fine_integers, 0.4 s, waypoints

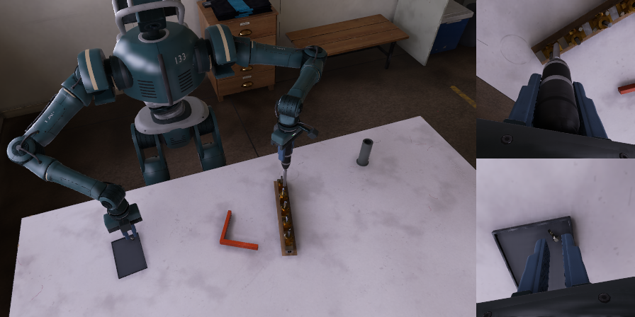R 405 -243 38, 1 0 -100, -13 99 0, 16. L 385 329 215, -2 -2 -100, 50 -86 0, 33. Base. Camera 1198 -37 1123, -67 17 -72, 29 96 -5
40537,-24254,3769,-2081,31264,51,1575,38457,32918,21502,30217,8147,-406,3299,0,0,0

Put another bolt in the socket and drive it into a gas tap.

40523,-24266,3776,-2081,31261,50,1575,38446,32935,20539,30220,8146,-406,0,6,-6,-1
